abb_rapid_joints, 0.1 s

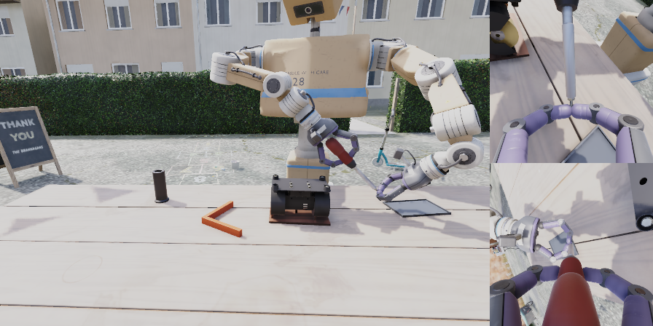R joints 84 5 -104 83 -31 3 -91, 390 119 151, 3 70 -72, -20 -70 -69, 23, tips 0 -21 130, 0 19 130. L joints 76 17 -126 33 -58 71 105, 389 208 54, -39 -65 -66, -92 27 27, 0, tips 0 7 128, 0 -7 129. Torso joints 514. Base. Camera 1175 14 366, -93 -25 -28, -25 97 -2
T_ROB_R: MoveAbsJ [84.1,5.0,-103.6,83.5,-31.5,2.5,-90.6], vmax, fine, tool0;
T_ROB_R: g_MoveTo 22.9;
T_ROB_R: Set_thumb [0.0,-20.5,130.2];
T_ROB_R: Set_index [0.0,19.0,129.7];
T_ROB_L: MoveAbsJ [75.7,17.1,-125.7,33.2,-58.0,71.4,104.9], vmax, fine, tool0;
T_ROB_L: g_MoveTo 0.0;
T_ROB_L: Set_thumb [0.0,7.4,128.2];
T_ROB_L: Set_index [0.0,-6.7,128.9];
Set_torso [513.7];
Set_base [0.0,0.0,0.0];

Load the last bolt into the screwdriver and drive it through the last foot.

T_ROB_R: MoveAbsJ [84.9,5.0,-105.1,83.9,-29.8,2.8,-96.1], vmax, fine, tool0;
T_ROB_R: g_MoveTo 8.2;
T_ROB_R: Set_thumb [0.0,-6.8,123.0];
T_ROB_R: Set_index [0.0,-3.0,116.6];
T_ROB_L: Set_thumb [0.0,-2.5,123.0];
T_ROB_L: Set_index [0.0,12.5,111.8];
